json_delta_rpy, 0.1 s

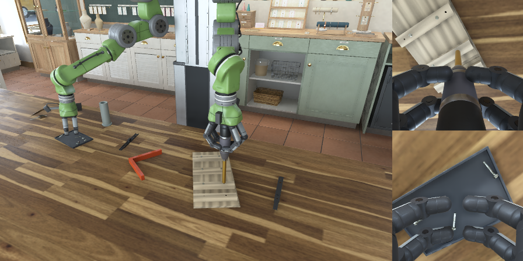R 457 -361 27, 6 -5 -100, -64 -77 0, 10, tips 18 -13 131, 18 13 131, -18 13 130, -18 -13 130. L 505 361 154, -1 1 -100, 9 100 1, 11, tips 19 14 129, 18 -13 129, -18 -7 128, -18 9 129. Base. Camera 1195 603 589, -80 -39 -46, -43 90 -1

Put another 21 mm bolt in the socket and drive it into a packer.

{"right": {"position": {"x": 0.0, "y": 0.6, "z": 0.0}, "rotation": {"roll": -0.2, "pitch": 0.4, "yaw": 5.4}}, "left": {"grip": 0.00, "middle": {"middle_x": 0.0, "middle_y": 0.8, "middle_z": -1.4}}}
